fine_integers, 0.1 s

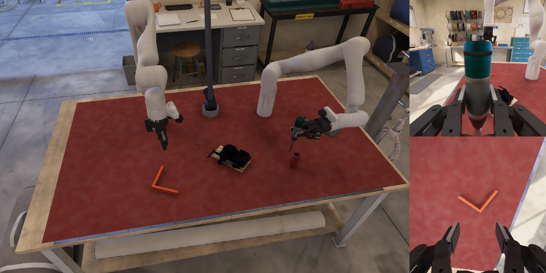R 474 -299 285, 1 0 -100, 98 19 1, 58. L 485 303 251, 12 -99 -1, -99 -12 0, 33. Camera 1264 -256 1093, -69 12 -71, 17 98 0
47384,-29888,28527,19942,24209,37,5795,48520,30336,25098,13017,-11556,12946,3303

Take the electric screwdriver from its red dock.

46493,-25150,30627,19621,24470,37,5799,47566,24955,25198,12378,-11991,12312,2323
